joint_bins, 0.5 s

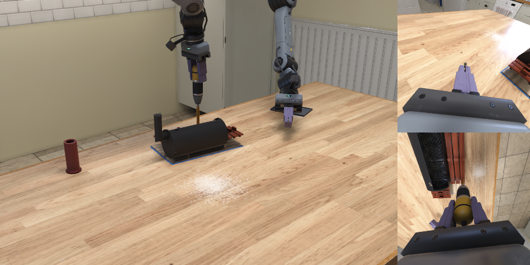R joints 63 54 -115 123 -49 -33 57, 245 -204 221, -1 12 -99, -100 0 1, 35. L joints 22 13 -80 43 15 20 -140, 472 10 68, 59 -68 -42, -76 -65 -1, 2. Torso joints 664. Base. Camera 1435 -1183 647, -71 59 -38, 64 77 -1

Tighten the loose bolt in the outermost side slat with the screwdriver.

128 126 129 128 127 128 130 0 128 128 128 128 128 128 128 0 128 128 128 128
